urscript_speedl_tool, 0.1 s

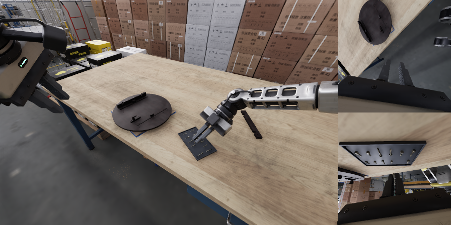R 109 409 329, -68 65 -34, 56 16 -81, 6. L -239 167 236, -2 93 37, -1 37 -93, 24. Base. Head -13 40. Camera 463, 0 64 77, 100 0 0

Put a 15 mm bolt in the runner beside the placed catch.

speedl(in_tool([-0.010, -0.072, -0.018, 0.09, 0.25, -0.63]), a=5) # right
rq_move(255) # right
speedl(in_tool([0.000, 0.000, 0.000, 0.00, 0.00, 0.00]), a=5) # left
rq_move(200) # left
set_base([0.000, 0.000, 0.00])
set_head([0.00, 0.00])
